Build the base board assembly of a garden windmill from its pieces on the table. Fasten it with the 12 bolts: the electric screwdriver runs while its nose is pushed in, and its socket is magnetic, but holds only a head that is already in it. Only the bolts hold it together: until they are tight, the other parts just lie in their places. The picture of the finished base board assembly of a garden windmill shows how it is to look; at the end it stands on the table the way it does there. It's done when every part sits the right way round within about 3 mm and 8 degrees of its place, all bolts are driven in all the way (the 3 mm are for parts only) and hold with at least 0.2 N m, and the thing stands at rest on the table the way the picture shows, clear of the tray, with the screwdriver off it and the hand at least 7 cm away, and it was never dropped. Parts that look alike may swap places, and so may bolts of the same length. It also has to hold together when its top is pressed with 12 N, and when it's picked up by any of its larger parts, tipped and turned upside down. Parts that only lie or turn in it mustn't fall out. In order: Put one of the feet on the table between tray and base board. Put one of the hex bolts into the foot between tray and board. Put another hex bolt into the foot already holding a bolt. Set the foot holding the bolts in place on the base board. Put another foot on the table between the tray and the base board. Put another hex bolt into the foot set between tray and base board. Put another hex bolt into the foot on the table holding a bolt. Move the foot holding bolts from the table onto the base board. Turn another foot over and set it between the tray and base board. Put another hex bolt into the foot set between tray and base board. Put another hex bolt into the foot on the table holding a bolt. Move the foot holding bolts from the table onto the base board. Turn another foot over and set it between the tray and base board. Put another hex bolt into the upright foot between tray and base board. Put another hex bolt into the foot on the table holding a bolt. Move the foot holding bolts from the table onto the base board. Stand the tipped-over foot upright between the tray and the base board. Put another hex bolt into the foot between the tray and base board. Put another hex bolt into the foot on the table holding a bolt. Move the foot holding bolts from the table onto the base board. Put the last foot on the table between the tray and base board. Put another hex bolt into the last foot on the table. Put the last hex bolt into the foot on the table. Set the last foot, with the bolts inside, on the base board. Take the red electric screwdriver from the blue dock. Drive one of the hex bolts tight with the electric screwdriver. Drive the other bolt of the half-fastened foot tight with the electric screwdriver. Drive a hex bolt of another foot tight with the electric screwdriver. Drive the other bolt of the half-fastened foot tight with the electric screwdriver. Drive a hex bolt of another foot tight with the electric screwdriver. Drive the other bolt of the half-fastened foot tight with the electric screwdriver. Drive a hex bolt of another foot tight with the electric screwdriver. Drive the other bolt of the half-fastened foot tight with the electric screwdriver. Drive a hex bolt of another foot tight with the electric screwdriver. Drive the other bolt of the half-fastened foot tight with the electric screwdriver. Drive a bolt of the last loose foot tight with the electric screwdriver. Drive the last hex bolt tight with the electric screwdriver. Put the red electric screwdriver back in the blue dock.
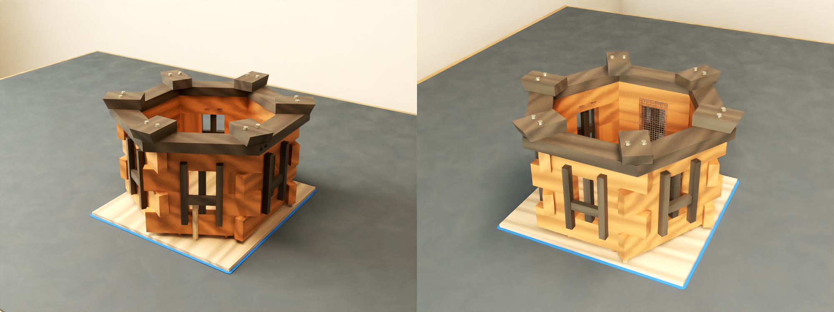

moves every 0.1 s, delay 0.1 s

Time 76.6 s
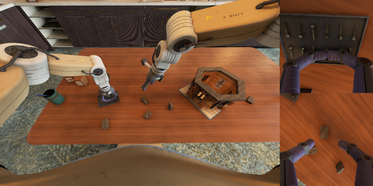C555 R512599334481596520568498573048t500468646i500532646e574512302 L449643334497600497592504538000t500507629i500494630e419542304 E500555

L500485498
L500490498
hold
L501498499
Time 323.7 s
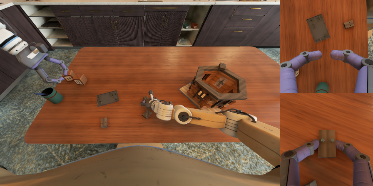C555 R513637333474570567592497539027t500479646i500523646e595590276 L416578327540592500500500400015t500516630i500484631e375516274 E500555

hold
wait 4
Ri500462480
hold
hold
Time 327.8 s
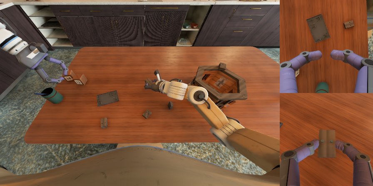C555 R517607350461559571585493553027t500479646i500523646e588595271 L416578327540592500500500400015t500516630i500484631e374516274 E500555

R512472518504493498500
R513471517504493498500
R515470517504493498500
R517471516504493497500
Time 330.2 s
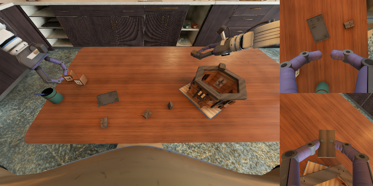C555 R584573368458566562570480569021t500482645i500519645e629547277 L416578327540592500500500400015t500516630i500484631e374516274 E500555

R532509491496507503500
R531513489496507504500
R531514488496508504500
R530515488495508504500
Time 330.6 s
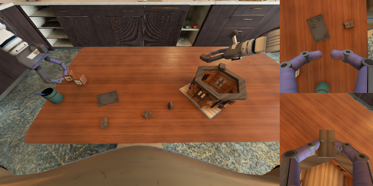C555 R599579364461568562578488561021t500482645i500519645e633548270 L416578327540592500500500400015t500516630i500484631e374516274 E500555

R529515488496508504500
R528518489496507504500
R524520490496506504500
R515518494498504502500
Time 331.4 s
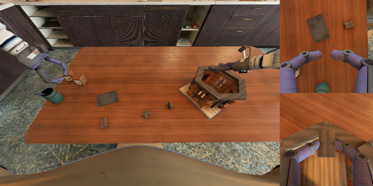C555 R613591359464570562585497553021t500482645i500519645e636550263 L416578327540592500500500400015t500516630i500484631e374516274 E500555

hold
hold
hold
hold
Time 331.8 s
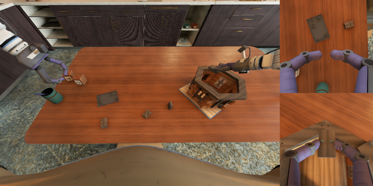C555 R613591359464570562585497553021t500482645i500519645e636550263 L416578327540592500500500400015t500516630i500484631e374516274 E500555

hold
hold
hold
hold
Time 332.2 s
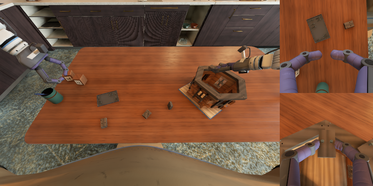C555 R613591359464570562585497553021t500482645i500519645e636550263 L416578327540592500500500400015t500516630i500484631e374516274 E500555

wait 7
R499499499
R496499504
R491499510
R486500517500501500500
R482500522
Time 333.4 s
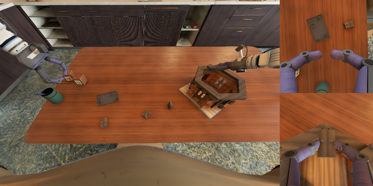C555 R610591364464570562585498552021t500482645i500519645e634551268 L415578327540592500500500400015t500516630i500484631e374516274 E500555

R483501521501501499500
R486503517
R493505509
R497505503
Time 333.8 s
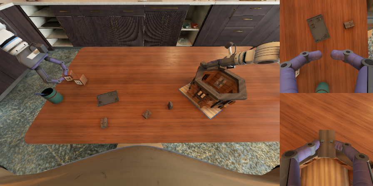C555 R605593371465570562586497552021t500482645i500519645e629552274 L416578327540592500500500400015t500516630i500484631e374516274 E500555

R499504500
hold
hold
hold
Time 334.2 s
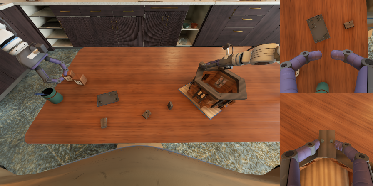C555 R605594372465570563586496552021t500482645i500519645e629553274 L416578327540592500500500400015t500516630i500484631e374516274 E500555

hold
hold
hold
hold
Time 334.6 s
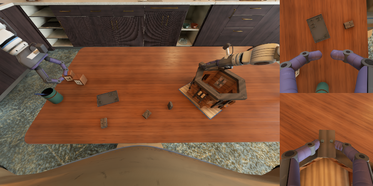C555 R605594372465570563586496552021t500482645i500519645e629553274 L416578327540592500500500400015t500516630i500484631e374516274 E500555

hold
hold
hold
hold
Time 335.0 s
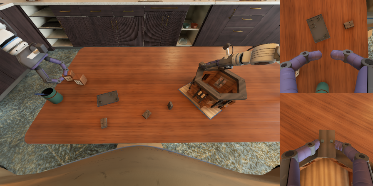C555 R605594372465570563586496551021t500482645i500519645e629553274 L416578327540592500500500400015t500516630i500484631e374516274 E500555

hold
hold
hold
hold
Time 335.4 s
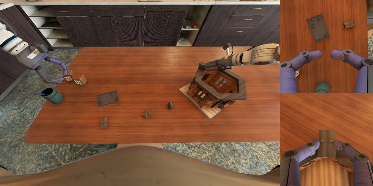C555 R605594372465570563586496551021t500482645i500519645e629553274 L416578327540592500500500400015t500516630i500484631e374516274 E500555

hold
hold
hold
R499499498
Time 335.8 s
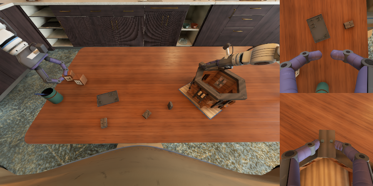C555 R605594372465570563586496552021t500482645i500519645e629553274 L416578327540592500500500400015t500516630i500484631e374516274 E500555

hold
R499500498
R500501498
R500502499
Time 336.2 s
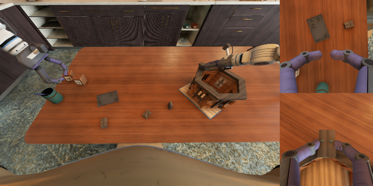C555 R604595371465570563586496552021t500482645i500519645e629553274 L416578327540592500500500400015t500516630i500484631e374516274 E500555

R500502499
R499502499
hold
R499500499
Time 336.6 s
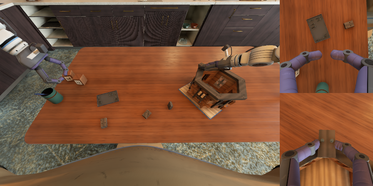C555 R604596372465570563586496551021t500482645i500519645e629554274 L416578327540592500500500400015t500516630i500484631e374516274 E500555

hold
R500500499
R500500499
hold
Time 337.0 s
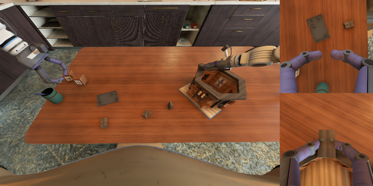C555 R604596372465570563586496551021t500482645i500519645e629554274 L416578327540592500500500400015t500516630i500484631e374516274 E500555

hold
hold
hold
hold
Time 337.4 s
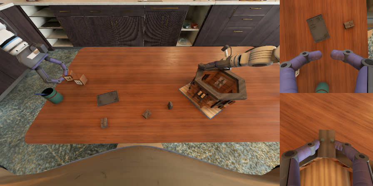C555 R604596372465570563586496551021t500482645i500519645e629554274 L416578327540592500500500400015t500516630i500484631e374516274 E500555

hold
Ri500467483
Rt500512496i500483494
Rt500499500i500500501
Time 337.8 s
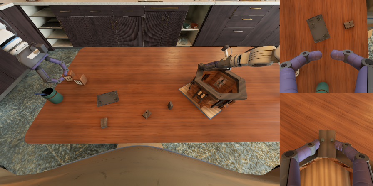C555 R604596372465570563586496551021t500481645i500519645e629554274 L416578327540592500500500400015t500516630i500484631e374516274 E500555

Rt500498500i500502500
Rt500496500i500504500
R499499499t500492500i500508500
R499498498t500491500i500509500
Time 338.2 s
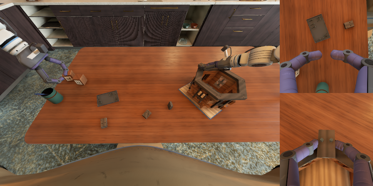C555 R604597372465570563586496551032t500476646i500524646e629554274 L416578327540592500500500400015t500516630i500484631e374516274 E500555

Ri500505501
Rt500498501i500502501
hold
hold
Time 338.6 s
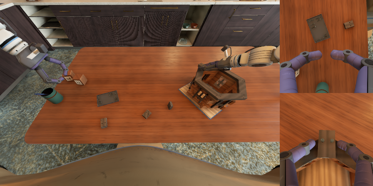C555 R604597372465570563586496551043t500470646i500529647e629554274 L416578327540592500500500400015t500516630i500484631e374516274 E500555

hold
hold
hold
hold
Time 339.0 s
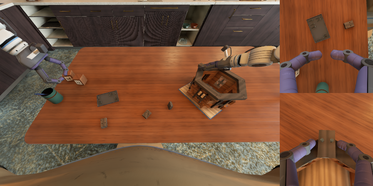C555 R604597372465570563586496552043t500470646i500529647e629554274 L416578327540592500500500400015t500516630i500484631e374516274 E500555

hold
hold
hold
hold
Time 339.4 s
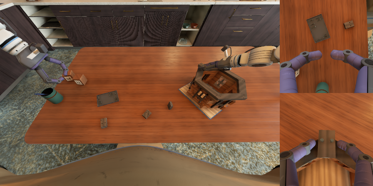C555 R604597372465570563586496552043t500470646i500529647e629554274 L416578327540592500500500400015t500516630i500484631e374516274 E500555

hold
hold
hold
hold
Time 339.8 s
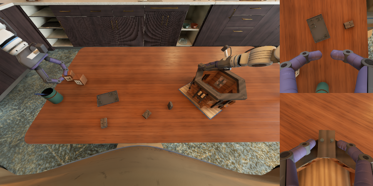C555 R604597372465570563586496551043t500470646i500529647e629554274 L416578327540592500500500400015t500516630i500484631e374516274 E500555

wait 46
R500498499 L501500498500501500500t500501500i500499500
R500495499 L503503495501503501500
R500490499 L507508491502507502500t500503500i500497500
R500483498 L513516485503514504500e501498500
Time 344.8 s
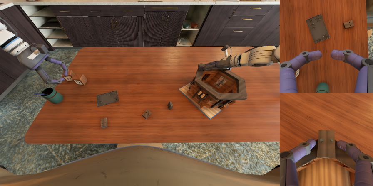C555 R604596372465570563586496552043t500470646i500529647e629554274 L416579326539592500497501400016t500517630i500484631e373517274 E500555

R501478498 L519523480504519505500t500505500i500496500e503495501
R503476499 L524530475504524505500e505495505
R505478500 L526534473504526505500t500505500i500495500
R506483500 L527535472503527505500
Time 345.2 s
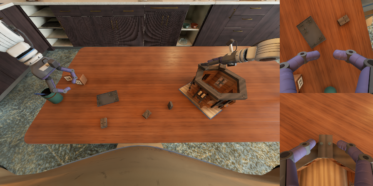C555 R605587372465570563586496551043t500470646i500529647e629549276 L425590318531595494468505405025t500522630i500480631e375516275 E500555

R505491499 L527535473502527504500t500505500i500494500
R502495498 L527533474502527504500i500496500e519506523
L527535473502528503500t500505501i500495500
L526534473501527503500t500503500i500496500
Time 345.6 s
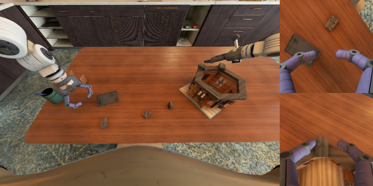C555 R607584372465570563586496552043t500470646i500529647e629548276 L436604307521597487434504425036t500527630i500474631e382518284 E500555

L526535473500528502500t500505500i500495500
L526536473499527502500i500496500
L524536475499526501500t500503501i500496501e538519528
L519534480499520501500
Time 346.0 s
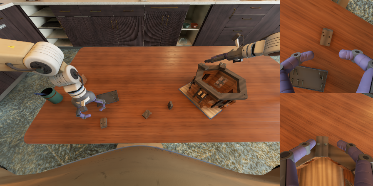C555 R607584372465570563586496551043t500470646i500529647e629547276 L447620296511597480410501456047t500532630i500469631e396526296 E500555

L512530487499513500500t500501501
L504524492
L501515497
L499506500
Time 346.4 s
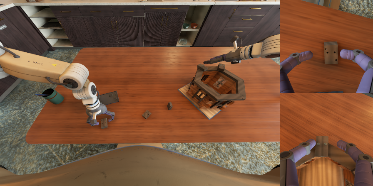C555 R607586372465570563586496551043t500470646i500529647e629548276 L451634291506597477404500472050t500533631i500467632e402535300 E500555

L499501499501500500500
hold
hold
hold
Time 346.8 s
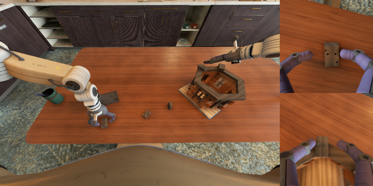C555 R607586372465570563586496551043t500470646i500529647e629548276 L451635291506597477404500472050t500533631i500467632e402535300 E500555

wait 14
L497503498
L493507497
L492512496500501500500
L494516495
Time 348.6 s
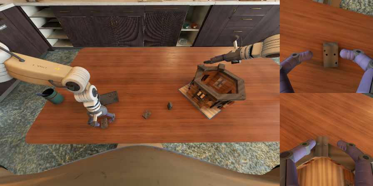C555 R607586372465570563586497551043t500470646i500529647e629548276 L450637291506597478404500472050t500533631i500467632e401537300 E500555

L497517495
L499513496
L500507497
L500503498
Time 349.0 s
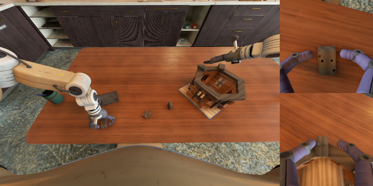C555 R607586372465570563586497552043t500470646i500529647e629548276 L449643289506597477404500473050t500533631i500467632e402542300 E500555

hold
L499499499t500498499i500503499
Lt500488499i500512499
Li500512499
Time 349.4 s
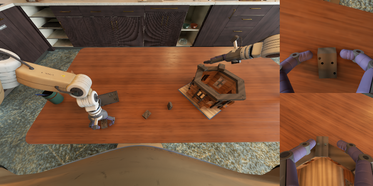C555 R607586372465570563586496551043t500470646i500529647e629548276 L449644289506597477404500473047t500532631i500468631e402542300 E500555

Lt500493499i500511499
Lt500501500i500501500
Lt500499498i500505497
Lt500495497i500509495
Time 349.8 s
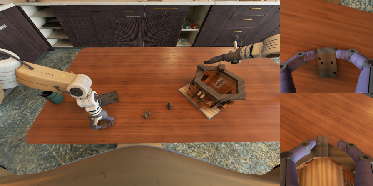C555 R607586372465570563586497551043t500470646i500529647e629548276 L449644289506597477404500473032t500525630i500477631e402542300 E500555

Lt500492496i500512494
Lt500493497
Lt500492497i500511496
hold
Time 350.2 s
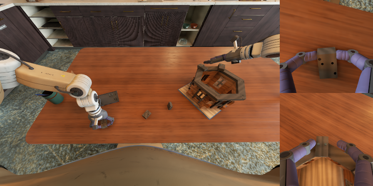C555 R607586372465570563586496551043t500470646i500529647e629548276 L449644289506597477404500473029t500523629i500478630e402542300 E500555

hold
hold
hold
hold
hold
hold
hold
hold
hold
hold
hold
hold
hold
hold
hold
hold
hold
hold
Li500512495
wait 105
R495497498500499501500 L499496499
R488496497501497502500i500501500 L499492499
R476494494503493504500 L499485500
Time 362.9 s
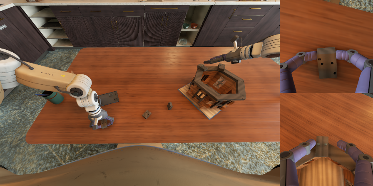C555 R606585372464569562585497552043t500470646i500529647e629549276 L449643289506597477404500473028t500523629i500478630e402541300 E500555

R465492491504488506500t500499500 L501479500
R457490489505485508500 L508475500497498496500
R451489488506484509500i500501500 L516475501493494490500
R448489486507484509500 L524477502490491486500
